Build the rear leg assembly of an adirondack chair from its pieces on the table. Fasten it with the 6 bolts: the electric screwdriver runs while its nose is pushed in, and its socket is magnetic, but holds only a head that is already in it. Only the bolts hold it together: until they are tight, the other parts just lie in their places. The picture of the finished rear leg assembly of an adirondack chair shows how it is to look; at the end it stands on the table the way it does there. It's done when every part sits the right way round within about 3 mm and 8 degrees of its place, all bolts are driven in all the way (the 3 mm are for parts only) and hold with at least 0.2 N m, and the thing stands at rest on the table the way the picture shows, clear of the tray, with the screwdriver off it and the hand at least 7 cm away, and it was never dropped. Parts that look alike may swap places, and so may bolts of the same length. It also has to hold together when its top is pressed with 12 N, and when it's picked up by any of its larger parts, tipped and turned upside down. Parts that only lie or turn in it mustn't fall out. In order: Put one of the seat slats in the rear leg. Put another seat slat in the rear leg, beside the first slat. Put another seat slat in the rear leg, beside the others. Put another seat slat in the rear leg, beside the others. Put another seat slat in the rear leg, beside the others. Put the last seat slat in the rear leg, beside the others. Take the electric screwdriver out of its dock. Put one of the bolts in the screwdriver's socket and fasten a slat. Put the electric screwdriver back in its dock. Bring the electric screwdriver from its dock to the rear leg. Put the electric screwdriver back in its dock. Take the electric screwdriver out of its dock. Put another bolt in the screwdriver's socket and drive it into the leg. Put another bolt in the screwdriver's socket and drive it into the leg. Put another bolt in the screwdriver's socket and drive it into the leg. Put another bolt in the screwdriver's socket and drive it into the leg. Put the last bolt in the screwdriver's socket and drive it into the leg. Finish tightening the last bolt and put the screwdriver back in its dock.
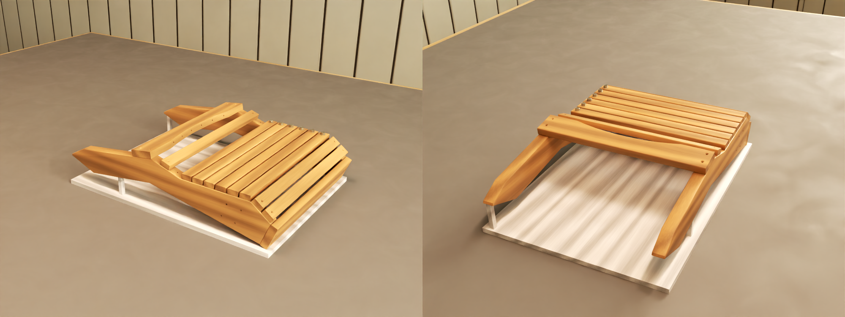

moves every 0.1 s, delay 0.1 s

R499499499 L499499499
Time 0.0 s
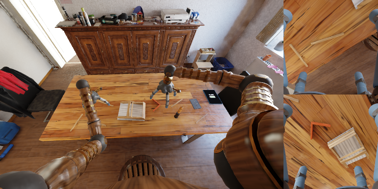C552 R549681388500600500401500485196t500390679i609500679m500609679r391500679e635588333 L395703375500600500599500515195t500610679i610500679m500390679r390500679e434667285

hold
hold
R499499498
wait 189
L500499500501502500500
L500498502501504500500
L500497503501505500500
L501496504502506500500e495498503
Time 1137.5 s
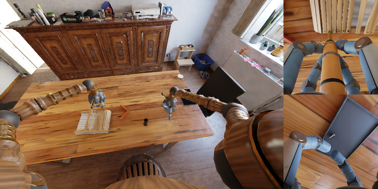C552 R572741393500600499600500496009t500486663i646500657m500514663r356500659e630626318 L402705381498600506433504426024t500527680i523491678m500484675r485500675e351604291

hold
Li494513498
L500501499499500500500
L500501500497500499500
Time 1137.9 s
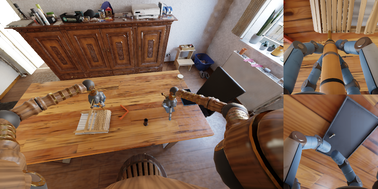C552 R572741393500600499600500496009t500486663i646500657m500514663r356500659e630626318 L402705381498600506433504426024t500527680i523491678m500484675r485500675e351604291

L500501501497500498500
L500501501
L500501499501500500500
L500500498503500500500
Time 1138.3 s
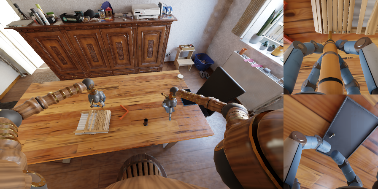C552 R572741393500600499600500496009t500486663i646500657m500514663r356500659e630626318 L402705382500600503433502426024t500527680i523491678m501484675r485500675e352604293

L500500497503500500500m499500500
L500501497503500501500
L499501498503500501500
Lr500499500
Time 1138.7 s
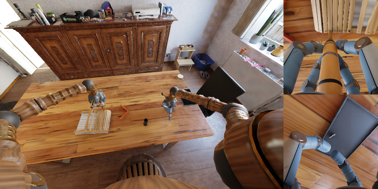C552 R572741393500600499600500496009t500486663i646500657m500514663r356500659e630626318 L403705381500600507433505426024t500527680i523491678m500484675r485500675e351605291

hold
Lr500500499
hold
hold
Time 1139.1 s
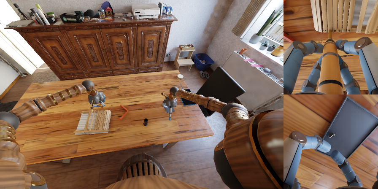C552 R572741393500600499600500496009t500486663i646500657m500514663r356500659e630626318 L402705381499600508433506426024t500527680i523491678m500484675r485499675e350605290

hold
Lt500487493i492513497m500502499r502500499
L500502499t500483491i486513493m500508496r508500496
Lt500486493i488504494m500507496r507500496
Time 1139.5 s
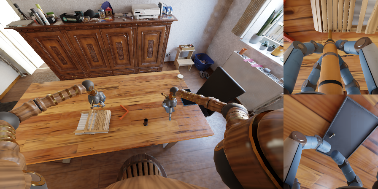C552 R572741393500600499600500496009t500486663i646500657m500514663r356500659e630626318 L402705381499600508433506426024t500527680i523490678m500484675r485500674e350605290

L499502499t500496498i496504498m500502499r501500499
Lt500501501i501501501m500498501r498500501
Lt500502501i502502501m500497501r497500501
Lt500503500i503502500m500497500r497500500
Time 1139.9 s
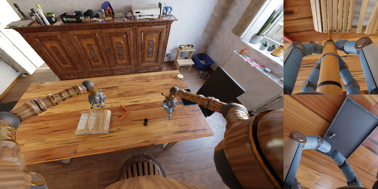C552 R572741393500600499600500496009t500486663i646500657m500514663r356500659e630626318 L402705381499600508433506426023t500527680i523489678m499484675r485499674e350605290

Lt500503499i503502500m501496500r496500500
Lt500505499i507503500m501493501r492500501
Li509505501m500489503r488501503
Li507509501m500490503r489501504
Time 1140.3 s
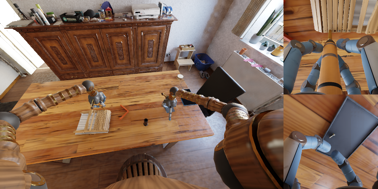C552 R572741393500600499600500496009t500486663i646500657m500514663r356500659e630626318 L402705381499600508433506426032t500531680i527490678m500479675r481499674e350605290

Lt500500499i503507501m500492503r492501503
Lr495500501
Li499502500m500497501r497500501
hold
